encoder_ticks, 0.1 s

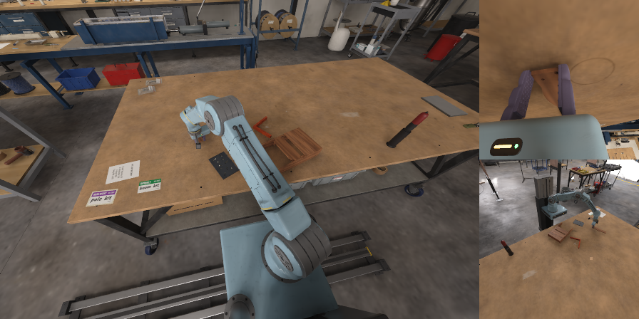R joints -22 59 6 69 -22 49 -2, 678 282 20, 16 6 -99, -34 94 0, 36. Torso joints 455. Base. Camera 14 170 675, 60 -12 -79, -20 -98 0
1802,2725,2117,2833,1801,2607,2020,36,455,0,0,2048

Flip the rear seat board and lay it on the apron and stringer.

1814,2694,2133,2826,1773,2706,1933,30,455,0,0,2048
